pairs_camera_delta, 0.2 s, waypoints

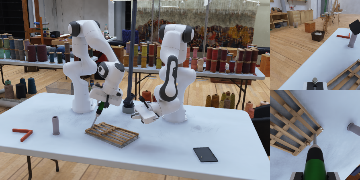R -206 95 1742, -42 82 40, -90 -31 -31, 32. L -9 153 1591, -94 26 -24, -31 -29 90, 2. Camera 808, 2 -95 -30

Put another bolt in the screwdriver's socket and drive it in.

R: position x=+3 y=-5 z=-2 rotation rx=+0.3 ry=-0.5 rz=+0.7 grip=-32 | L: position x=+0 y=+0 z=+0 grip=-2
